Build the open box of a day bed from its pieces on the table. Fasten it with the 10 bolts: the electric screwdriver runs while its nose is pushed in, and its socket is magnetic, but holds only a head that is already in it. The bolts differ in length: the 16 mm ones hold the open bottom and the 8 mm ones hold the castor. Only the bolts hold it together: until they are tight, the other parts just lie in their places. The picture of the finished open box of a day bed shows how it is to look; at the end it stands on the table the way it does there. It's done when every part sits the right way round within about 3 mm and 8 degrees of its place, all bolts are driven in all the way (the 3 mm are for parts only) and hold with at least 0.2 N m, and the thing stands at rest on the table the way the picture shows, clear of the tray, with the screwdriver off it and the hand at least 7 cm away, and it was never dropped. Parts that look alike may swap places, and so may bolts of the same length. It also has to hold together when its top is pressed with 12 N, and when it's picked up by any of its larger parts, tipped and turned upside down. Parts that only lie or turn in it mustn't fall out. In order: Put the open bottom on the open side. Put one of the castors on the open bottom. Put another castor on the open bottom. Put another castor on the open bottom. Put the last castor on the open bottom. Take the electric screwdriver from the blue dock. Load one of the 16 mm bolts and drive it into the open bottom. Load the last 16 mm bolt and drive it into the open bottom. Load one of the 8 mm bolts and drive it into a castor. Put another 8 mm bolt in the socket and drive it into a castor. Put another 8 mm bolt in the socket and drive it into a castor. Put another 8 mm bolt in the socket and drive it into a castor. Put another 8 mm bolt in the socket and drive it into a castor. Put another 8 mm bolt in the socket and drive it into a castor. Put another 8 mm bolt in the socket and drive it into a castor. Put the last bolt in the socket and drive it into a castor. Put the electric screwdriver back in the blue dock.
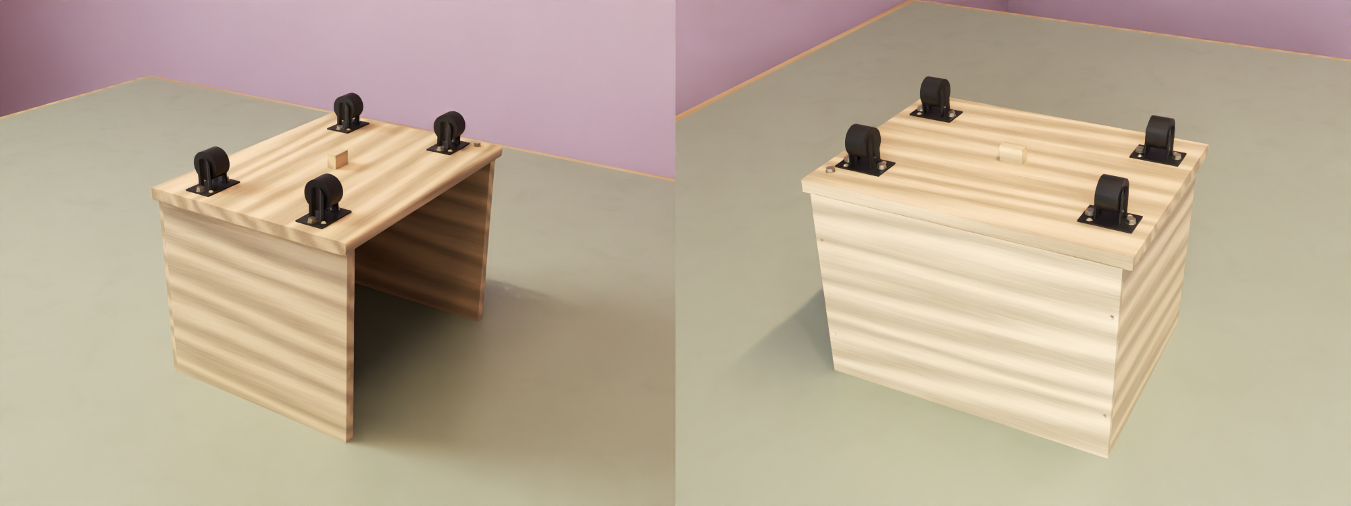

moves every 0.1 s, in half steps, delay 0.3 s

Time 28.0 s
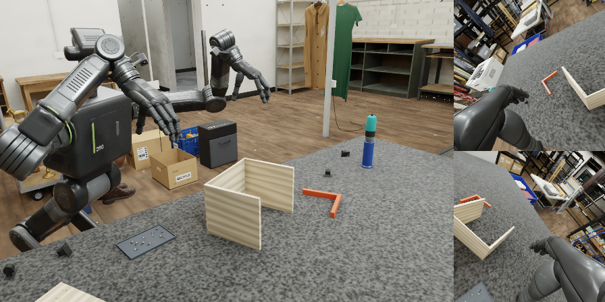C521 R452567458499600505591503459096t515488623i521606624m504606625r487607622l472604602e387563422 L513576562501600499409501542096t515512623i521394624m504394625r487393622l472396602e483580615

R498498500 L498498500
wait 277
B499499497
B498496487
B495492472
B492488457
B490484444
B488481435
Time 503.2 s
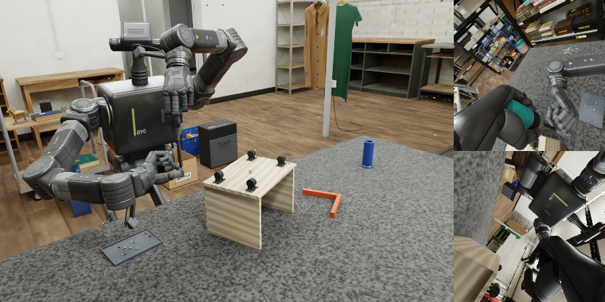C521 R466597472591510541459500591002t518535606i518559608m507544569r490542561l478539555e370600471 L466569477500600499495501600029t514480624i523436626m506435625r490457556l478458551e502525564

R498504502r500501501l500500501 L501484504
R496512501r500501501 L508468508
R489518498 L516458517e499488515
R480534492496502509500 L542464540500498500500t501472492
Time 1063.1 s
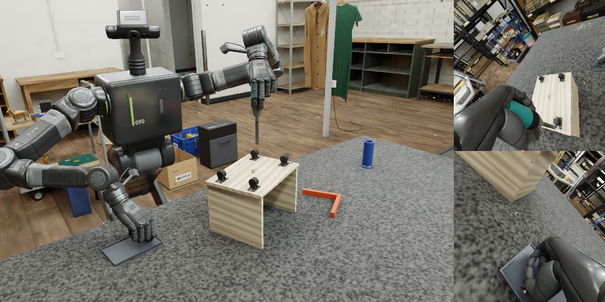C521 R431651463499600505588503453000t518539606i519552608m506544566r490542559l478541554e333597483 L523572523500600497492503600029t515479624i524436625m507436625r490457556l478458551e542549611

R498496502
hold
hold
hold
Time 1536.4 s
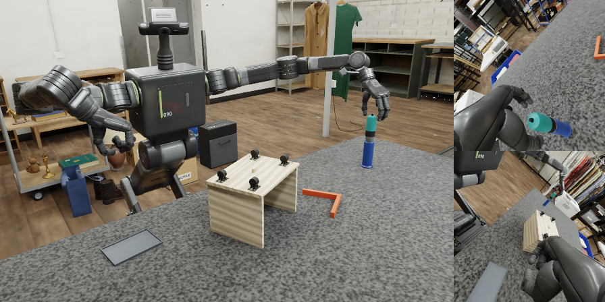C521 R427581455495600502582502558002t518535606i518560608m506543574r490540566l479539559e359549496 L641601588504600501458501591063t515492624i524415625m507415626r490460567l479461559e565555644

hold
hold
hold
hold
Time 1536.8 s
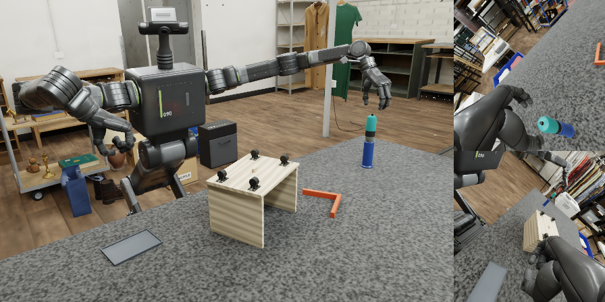C521 R427581455495600502582502558002t518535606i518560608m506543574r490540566l479539559e359549496 L640591588504600501458501591062t515492624i524415625m507415626r490460566l479461559e565551642

hold
hold
hold
hold
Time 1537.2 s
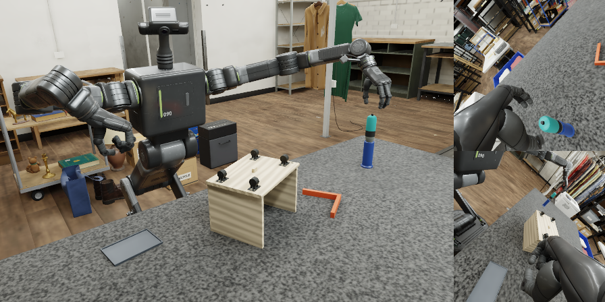C521 R427581455495600502582503558002t518535606i518560608m506543574r490540566l479539559e359549496 L641591589504600501458501591062t515492624i524415625m507415626r490460566l479461559e565551642

hold
hold
hold
hold
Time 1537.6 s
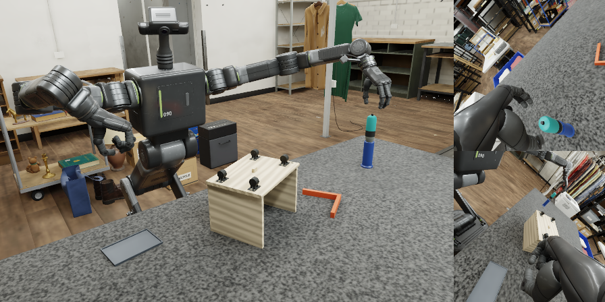C521 R427581455495600502582502558002t518535606i518560608m506543574r490540566l479539559e359549496 L641591589504600501458501591062t515492624i524415625m507415626r490460566l479461559e565551642

L498496500
done
